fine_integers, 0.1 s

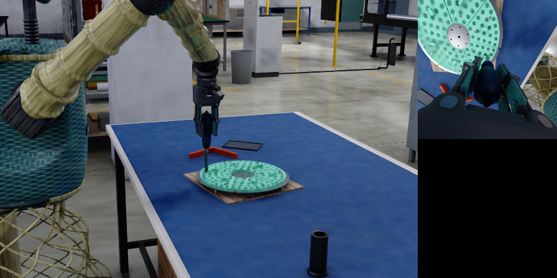R 587 -48 185, 0 2 -100, -99 -15 0, 34. Base. Camera 370 -1765 646, 12 95 -27, 99 -13 0
58712,-4754,18450,-23739,20369,138,3388,0,0,0

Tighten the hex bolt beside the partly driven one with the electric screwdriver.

58672,-4760,18588,-23732,20370,138,2400,0,0,0
